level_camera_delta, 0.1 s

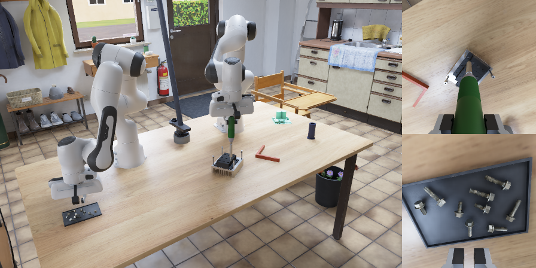R -538 795 1109, -1 100 0, -96 -1 -28, 10. L 122 556 1356, 0 100 0, -99 -1 -16, 30. Camera 845, -1 41 91, 100 3 0

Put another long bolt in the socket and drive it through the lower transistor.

R500500500500500500501 L500499500500500500470
